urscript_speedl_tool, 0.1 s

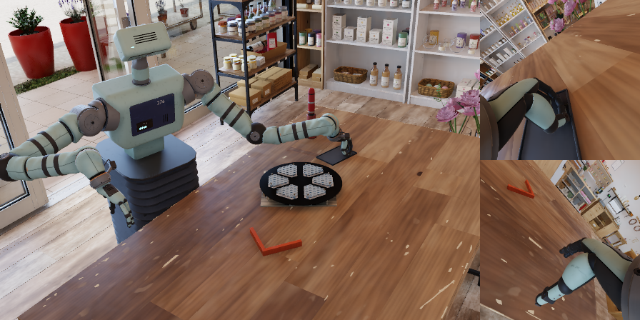R -426 859 1247, 1 100 0, 74 -1 -67, 81, tips 13 -11 103, 18 87 105, 3 89 105. L 388 1007 1820, 19 97 -17, -56 -3 -83, 0, tips 15 -34 89, 16 -45 91, 6 -38 52. Base. Camera 1007, -3 48 88, 100 7 0

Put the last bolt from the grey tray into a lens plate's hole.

speedl(in_tool([0.000, 0.000, 0.000, 0.00, 0.00, 0.00]), a=5) # right
rq_move(0) # right
set_thumb([0.000, 0.000, 0.000]) # right
set_index([0.000, 0.000, 0.000]) # right
set_middle([0.000, 0.000, 0.000]) # right
speedl(in_tool([-0.017, 0.003, -0.011, 0.00, 0.00, 0.00]), a=5) # left
rq_move(255) # left
set_thumb([0.000, 0.011, 0.001]) # left
set_index([-0.006, -0.014, 0.007]) # left
set_middle([0.000, 0.000, 0.000]) # left
set_base([0.000, 0.000, 0.00])
